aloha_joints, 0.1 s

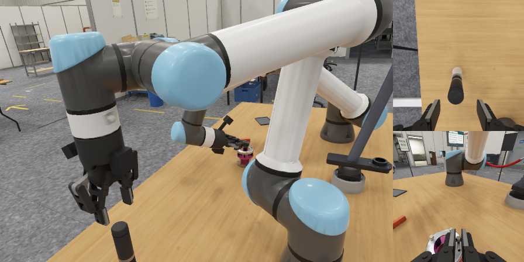R joints 43 53 55 40 97 -3, 380 16 114, -59 -71 -38, -77 64 0, 9. L joints -57 -14 112 98 90 -57, 386 667 283, 1 0 -100, 0 -100 0, 56. Camera 34 938 586, 48 -79 -38, -87 -49 -8
[-0.991, -0.248, 1.953, 1.710, 1.567, -0.991, 0.65, 0.743, 0.932, 0.952, 0.698, 1.693, -0.049, 0.10]

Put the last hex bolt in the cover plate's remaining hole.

[-0.991, -0.248, 1.953, 1.710, 1.567, -0.991, 0.65, 0.744, 0.958, 0.926, 0.667, 1.690, -0.028, 0.08]
